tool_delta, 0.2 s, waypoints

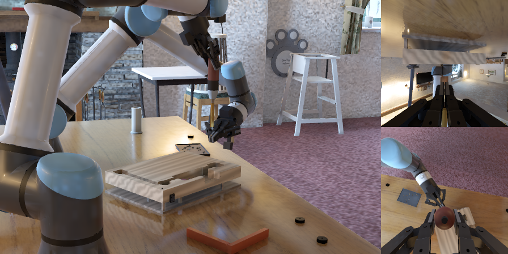R 65 181 1672, 41 88 23, 49 0 -87, 33. L 81 415 1695, -43 24 -87, 90 1 -44, 1. Camera 525, 0 22 98, 100 -2 0

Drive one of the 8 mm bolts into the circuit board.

R490502513500500500490 L500500500500500500499
